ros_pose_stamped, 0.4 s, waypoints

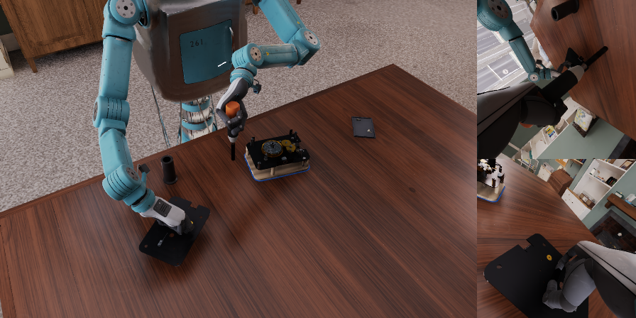R 573 -376 817, -6 9 -99, 83 56 0, 13, tips 18 27 107, 18 65 109, 7 45 63. L 551 -144 1051, 95 -16 -27, 23 94 24, 0, tips 37 -65 102, 19 -34 73, 5 -34 72. Base. Camera 1151 -565 1698, -58 39 -72, 56 83 0
right_pose: {position: {x: 0.5730, y: -0.3765, z: 0.8172}, orientation: {x: -0.468, y: -0.882, z: -0.025, w: 0.046}}
right_gripper: {position: 0.0130}
right_thumb: {thumb_x: 0.0178, thumb_y: 0.0269, thumb_z: 0.1073}
right_index: {index_x: 0.0179, index_y: 0.0647, index_z: 0.1087}
right_middle: {middle_x: 0.0067, middle_y: 0.0450, middle_z: 0.0628}
left_pose: {position: {x: 0.5510, y: -0.1445, z: 1.0514}, orientation: {x: 0.167, y: 0.780, z: 0.024, w: 0.603}}
left_gripper: {position: 0.0000}
left_thumb: {thumb_x: 0.0368, thumb_y: -0.0652, thumb_z: 0.1018}
left_index: {index_x: 0.0193, index_y: -0.0337, index_z: 0.0735}
left_middle: {middle_x: 0.0055, middle_y: -0.0336, middle_z: 0.0723}
base: {forward: 0.0000, left: 0.0000, turn_left: 0.000}

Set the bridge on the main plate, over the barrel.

right_pose: {position: {x: 0.5797, y: -0.3300, z: 0.8309}, orientation: {x: -0.527, y: -0.848, z: -0.022, w: 0.039}}
right_gripper: {position: 0.0000}
right_thumb: {thumb_x: 0.0192, thumb_y: 0.0447, thumb_z: 0.0984}
right_index: {index_x: 0.0211, index_y: 0.0461, index_z: 0.0977}
right_middle: {middle_x: 0.0067, middle_y: 0.0443, middle_z: 0.0634}
left_pose: {position: {x: 0.5500, y: -0.0953, z: 1.0701}, orientation: {x: 0.172, y: 0.780, z: 0.023, w: 0.602}}
left_thumb: {thumb_x: 0.0346, thumb_y: -0.0712, thumb_z: 0.0971}
left_index: {index_x: 0.0223, index_y: -0.0457, index_z: 0.0555}
left_middle: {middle_x: 0.0058, middle_y: -0.0426, middle_z: 0.0514}
base: {forward: 0.0000, left: 0.0005, turn_left: 0.000}
